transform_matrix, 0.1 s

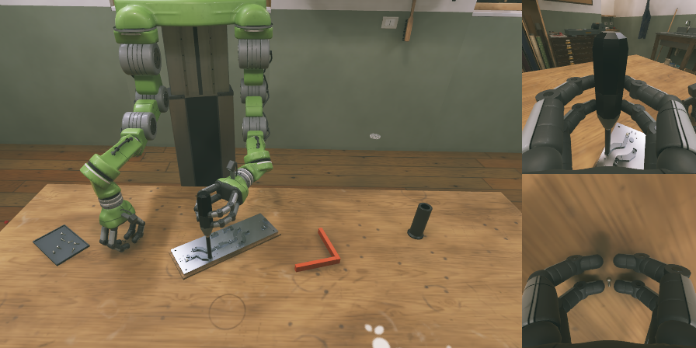R 517 -286 0, 8 8 -99, 71 -71 0, 11, tips 18 -14 130, 18 13 131, -18 13 131, -18 -14 130. L 642 -48 173, 70 -70 -11, -71 -71 0, 27, tips 19 21 146, 18 -22 146, -18 -21 145, -18 21 146. Base. Camera 1292 -64 717, -81 20 -55, 23 97 1
right matrix: 0.701 0.709 0.077 0.517 0.705 -0.705 0.076 -0.286 0.108 0.001 -0.994 0.000; gripper: 0.011; thumb: 0.018 -0.014 0.130; index: 0.018 0.013 0.131; middle: -0.018 0.013 0.131; ring: -0.018 -0.014 0.130
left matrix: 0.077 -0.706 0.704 0.642 -0.079 -0.708 -0.702 -0.048 0.994 -0.002 -0.110 0.173; gripper: 0.027; thumb: 0.019 0.021 0.146; index: 0.018 -0.022 0.146; middle: -0.018 -0.021 0.145; ring: -0.018 0.021 0.146
base: 0.000 0.000 0.000

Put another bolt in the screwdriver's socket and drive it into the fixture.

right matrix: 0.701 0.709 0.076 0.517 0.705 -0.705 0.076 -0.286 0.108 0.000 -0.994 0.000; index: 0.018 0.013 0.130; middle: -0.018 0.014 0.130
left matrix: 0.081 -0.707 0.702 0.642 -0.081 -0.707 -0.703 -0.049 0.993 -0.001 -0.115 0.168; gripper: 0.012; thumb: 0.018 -0.010 0.130; index: 0.019 0.020 0.122; middle: -0.017 0.020 0.123; ring: -0.017 -0.021 0.120
